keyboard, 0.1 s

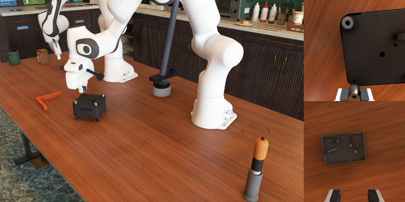R -609 508 1738, 16 99 7, 47 -1 -88, 40. L -314 495 1168, 0 100 0, -24 0 -97, 16. Camera 1368, 1 43 90, 100 -1 0

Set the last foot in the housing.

R> d1 f5 w6 L> x6
